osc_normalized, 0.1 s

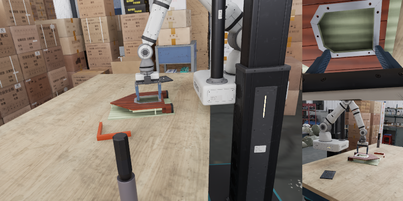R 29 454 67, 0 0 -100, 7 -100 0, 96. Base. Camera -1004 390 427, 94 5 -34, 2 -100 -8

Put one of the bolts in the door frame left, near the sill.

[0.000, 0.000, 0.021, 0.000, 0.000, 0.000, -0.74, 0.000, 0.000, 0.000]
